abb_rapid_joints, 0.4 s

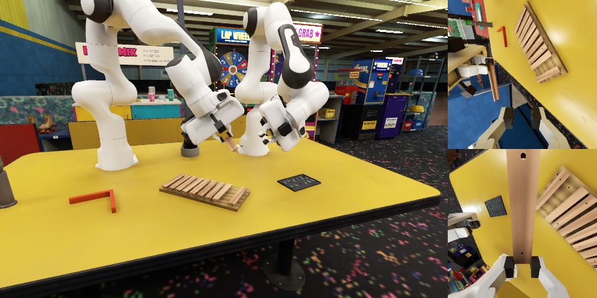R joints 28 9 17 133 56 22 1, 461 51 214, 4 54 -84, -9 -83 -54, 20. L joints -7 -1 13 147 77 57 -49, 481 190 205, 5 -83 -56, -4 56 -83, 22. Camera 1155 -174 401, -91 29 -30, 30 95 1
T_ROB_R: MoveAbsJ [28.4,8.5,17.0,132.9,56.2,22.4,0.7], vmax, fine, tool0;
T_ROB_R: g_MoveTo 20.5;
T_ROB_L: MoveAbsJ [-6.6,-0.8,12.9,147.3,77.0,57.1,-49.0], vmax, fine, tool0;
T_ROB_L: g_MoveTo 22.0;

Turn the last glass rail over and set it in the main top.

T_ROB_R: MoveAbsJ [49.2,15.7,-2.0,126.2,18.4,24.9,48.9], vmax, fine, tool0;
T_ROB_R: g_MoveTo 0.0;
T_ROB_L: MoveAbsJ [-9.3,-5.8,11.9,149.2,53.4,45.2,-32.8], vmax, fine, tool0;
